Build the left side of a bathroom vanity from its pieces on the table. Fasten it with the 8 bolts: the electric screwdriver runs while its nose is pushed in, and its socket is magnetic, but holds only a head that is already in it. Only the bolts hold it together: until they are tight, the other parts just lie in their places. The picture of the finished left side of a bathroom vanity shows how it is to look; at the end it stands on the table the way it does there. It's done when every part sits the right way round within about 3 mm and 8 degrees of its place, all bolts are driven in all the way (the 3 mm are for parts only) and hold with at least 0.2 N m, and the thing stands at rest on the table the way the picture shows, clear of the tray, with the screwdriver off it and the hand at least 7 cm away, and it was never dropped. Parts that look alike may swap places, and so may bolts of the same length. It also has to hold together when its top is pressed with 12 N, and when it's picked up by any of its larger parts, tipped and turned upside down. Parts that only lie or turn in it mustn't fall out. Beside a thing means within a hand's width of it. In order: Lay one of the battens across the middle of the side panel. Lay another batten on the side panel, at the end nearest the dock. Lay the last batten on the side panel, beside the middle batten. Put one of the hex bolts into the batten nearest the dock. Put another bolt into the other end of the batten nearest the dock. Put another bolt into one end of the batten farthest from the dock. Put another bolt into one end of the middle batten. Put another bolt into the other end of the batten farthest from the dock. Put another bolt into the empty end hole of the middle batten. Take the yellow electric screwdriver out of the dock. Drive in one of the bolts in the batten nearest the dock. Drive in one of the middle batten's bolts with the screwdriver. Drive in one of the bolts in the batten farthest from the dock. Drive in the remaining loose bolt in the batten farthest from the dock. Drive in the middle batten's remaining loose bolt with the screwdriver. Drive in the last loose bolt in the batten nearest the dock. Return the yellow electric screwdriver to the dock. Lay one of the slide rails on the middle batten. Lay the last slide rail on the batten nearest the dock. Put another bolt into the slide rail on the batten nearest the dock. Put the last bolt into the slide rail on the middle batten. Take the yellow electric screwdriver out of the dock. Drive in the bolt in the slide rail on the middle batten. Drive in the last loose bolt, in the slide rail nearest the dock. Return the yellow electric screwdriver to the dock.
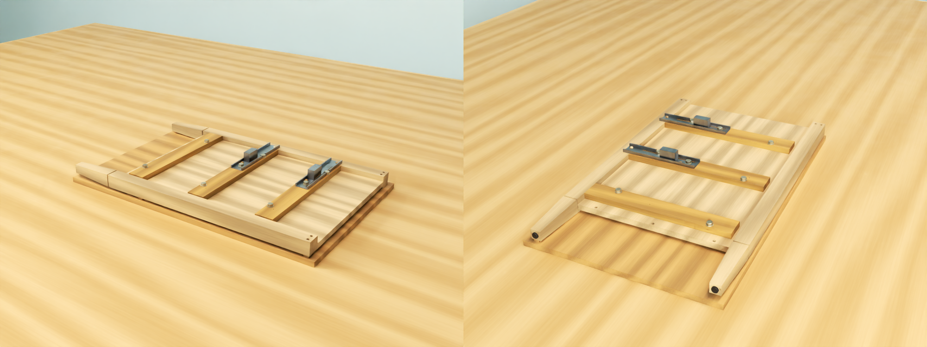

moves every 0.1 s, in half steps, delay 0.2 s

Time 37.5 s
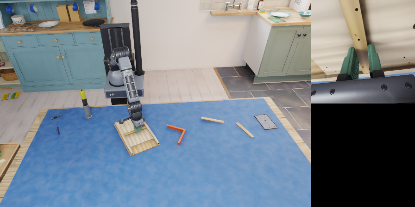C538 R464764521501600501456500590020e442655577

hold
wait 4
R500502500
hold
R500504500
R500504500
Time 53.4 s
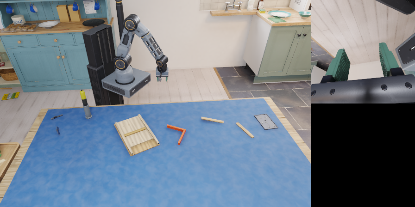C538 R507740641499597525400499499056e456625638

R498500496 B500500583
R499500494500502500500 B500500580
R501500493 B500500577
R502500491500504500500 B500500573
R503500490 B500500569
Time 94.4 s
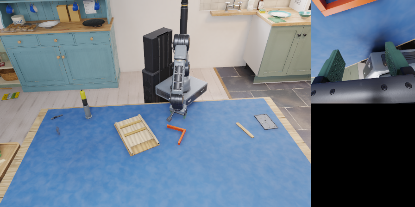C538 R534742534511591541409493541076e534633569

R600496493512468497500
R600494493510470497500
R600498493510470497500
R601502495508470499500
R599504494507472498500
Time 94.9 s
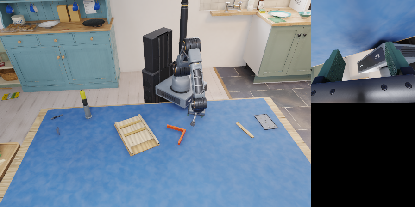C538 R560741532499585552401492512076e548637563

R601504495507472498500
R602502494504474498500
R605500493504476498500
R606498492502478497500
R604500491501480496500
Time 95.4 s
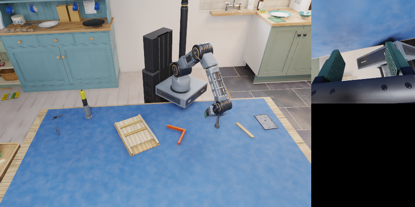C538 R587741530485582555401492485076e564644560

R603502492501480496500
R602506497498480496500
R599510497498484496500
R592512494498486493500
R579512494498488493500
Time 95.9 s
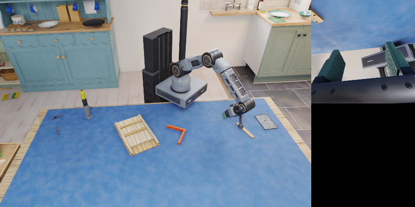C538 R615742528477583551406495467076e580655559

R569510496498490493500
R558510497497492495500
R545514498498494496500
R532516498500496497500
R521514499
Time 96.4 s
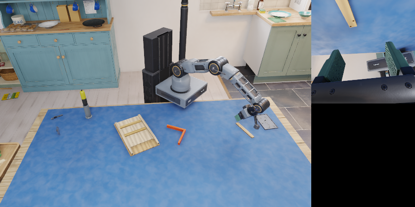C538 R633745526476585547409498458076e591668558

R510508500498498499500
R503502500
hold
hold
hold
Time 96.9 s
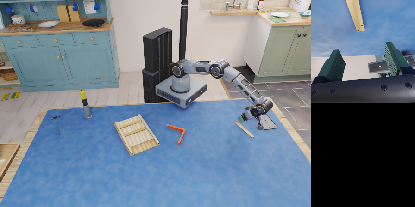C538 R637747526476585547410499456076e594673558

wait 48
R500500500500498500496
R500502500499490502500
R500504500499480504500
R500506503498466506500
R502506504495456509500
R501506506494444511496
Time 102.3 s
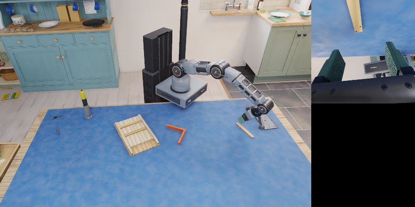C538 R637748526470585543415497447073e595675558

R499508507496436512500
R497508508494432513496
R497508508492430514500
R497506508493428512496
R498506506494428513500
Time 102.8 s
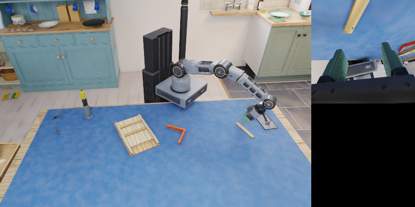C538 R637749527446582519451488414064e601677565

R499508507494428513496
R499508507493428512500
R499508507493428512496
R498508506493430512500
R499510504493430512496
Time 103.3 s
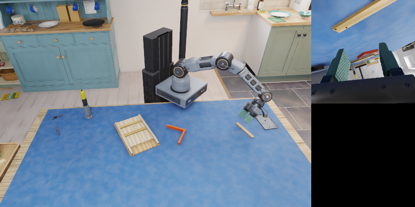C538 R637751529439574470523480405052e605669576

R498510506493430512500
R498510506494428513496
R497510508494428513500
R497512508493430512496
R495512506493430512500
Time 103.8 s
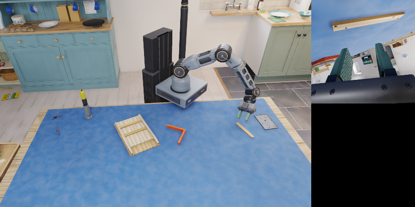C538 R637754531464565433579483441044e603659585

R498512506493428512500
R497512508493430512500
R499514507494436511500
R501514506494442511500
R501514506495450509503
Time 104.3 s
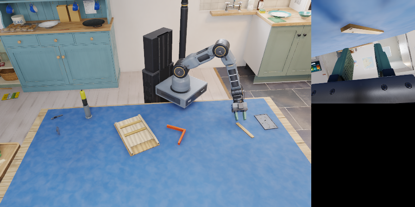C538 R636758533506559419600492501040e600652587

R499514507497458508500
R499516504498468506500
R499520502499478504500
R500522500499488502503
R501520498500496500496
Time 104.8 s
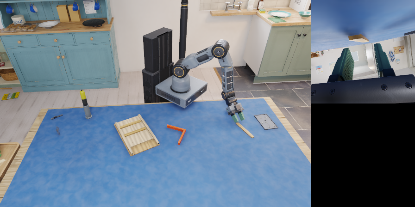C538 R636762535532558425592500539043e598652583

R501512498
R500504500500500500496
R500500500500500500496
hold
R500500500500500500496
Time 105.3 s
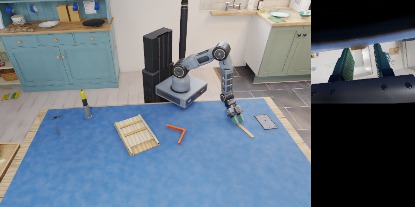C538 R636765535534558426591500542035e599655581

hold
R500500500500500500496
hold
R500500500500500500496
hold
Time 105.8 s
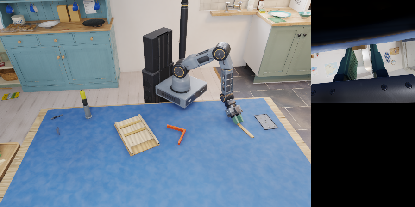C538 R636766535534558426591500542027e599655581

R500500500500500500496
hold
R500498500500500500496
hold
R500500500
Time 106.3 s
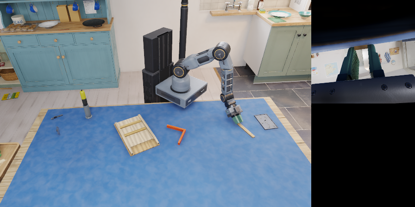C538 R636766535534558426591500542020e599655581

hold
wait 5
R500490497508506503500
R499476494517516508500
R501466493524520509500
R499464494527522508500
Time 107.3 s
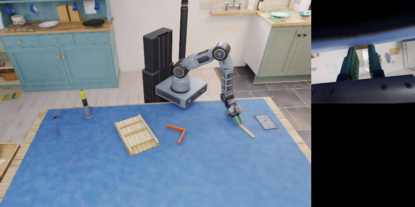C538 R636765535532560427591500541020e598654582

R499464494528522510500
R501462496528520510500
R499464494528520507500
R498466493528522504500
R498468493528522504500
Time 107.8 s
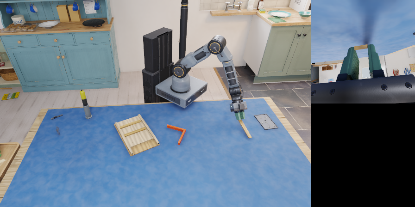C538 R636755533513577438597501522020e590644584

R498470496529520502500
R500472497529520502500
R501474496530522501500
R501476496530522501500
R501478496528520500500
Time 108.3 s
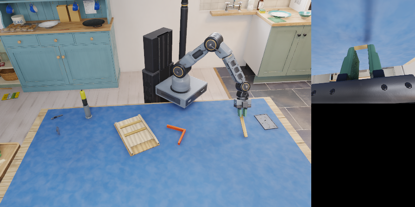C538 R635747531501591458600500503020e585640583

R501480496530520498500
R502480494529522495500
R504480495528522494500
R502482497528520494500
R504484495528520494500
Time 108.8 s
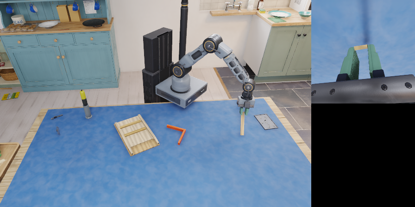C538 R636741530497599484599500483020e583641579

R503484492529520492500
R503486492527520491500
R503488492526520490500
R505488494526522490500
R504488495526522487500
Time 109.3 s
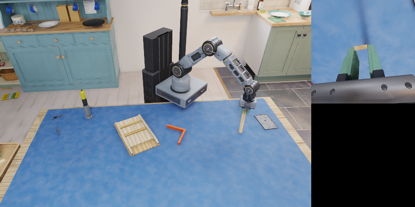C538 R636736528503600509594500465020e581643573

R504492495526522487500
R505494494524520486500
R506496492524520486500
R508498493524520483500
R508500493524522483500
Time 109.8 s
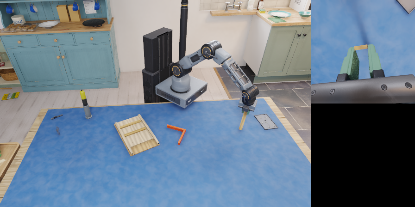C538 R638734527518594530585500447020e579646567

R509500495522522482500
R511504493520520481500
R511506493520520481500
R511508493520522481500
R511508493519522479500
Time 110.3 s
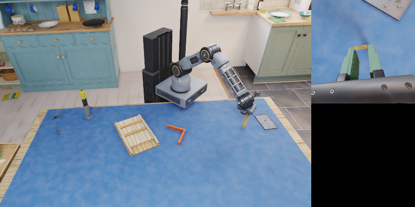C538 R640734526539582542573500432020e577649562

R512512491517520478500
R513516490517520478500
R497522485507516491500
R477528477493508509500
R465526473485502522500
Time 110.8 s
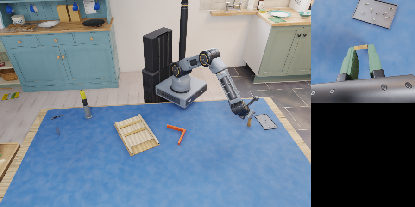C538 R643737523562564546559500419020e575653557

R464522474484500523500
R466524478483500525500
R466524481481500524500
R466528481481500524500
R469532481483500525500
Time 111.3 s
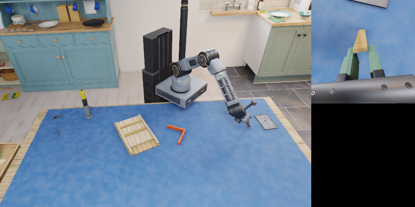C538 R635743517553576537556501417021e574653556

R471534482483500525496
R474532482484500523500
R503496502502500497500
R515482510
hold
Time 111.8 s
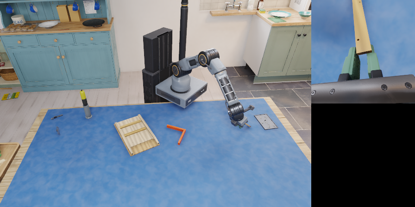C538 R627751512536590524556500417016e574653556

R500500500500500500497
R500500500
R500498500500500500497
hold
R500500500
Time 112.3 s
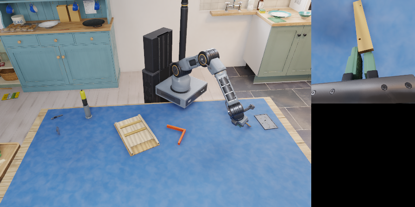C538 R628749513540587527556500417008e574653556

hold
hold
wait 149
R500502500
R498504499
R497506498
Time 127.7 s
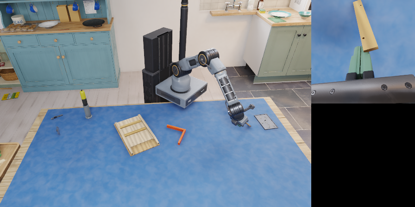C538 R628749513540587527556500417000e574652556

R495510496
R492512494
R491514493
R489516491
R489518491
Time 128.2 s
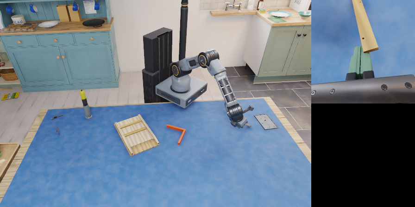C538 R627751512540587528556500417000e574654555

R491518493
R492520494
R494520495
R494518495
R491518495
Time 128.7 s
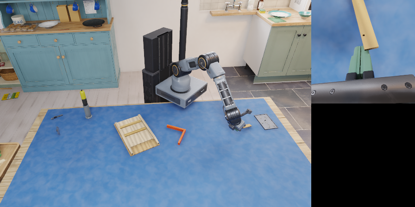C538 R625756511540587528556500417000e573657553

R491518495
R492518497
R494518495
R497518495
R498516496
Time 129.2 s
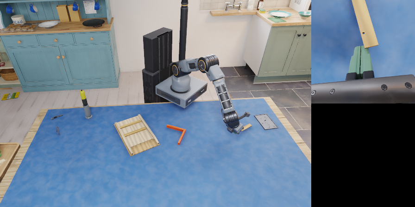C538 R623761510540587528556500417000e573659551

R497514498
R496512499
R498512499
R501510498
R500510497498500503500
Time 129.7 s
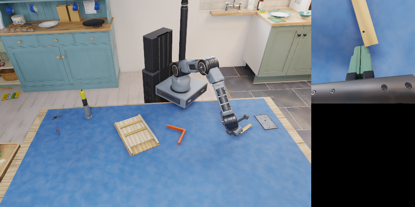C538 R622765509540587528556500417000e573662549

R497508498494500508500
R497508498489500517500
R497504498484500523500
R495504496483500525500
R495504496484500523500
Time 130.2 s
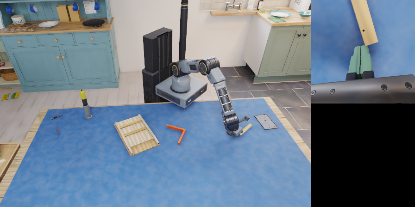C538 R621767508532592523556500417000e575663549

R495504496485500522500
R497504498487500520500
R496504499488500519500
R497502500489500517500
R500500500489500514500
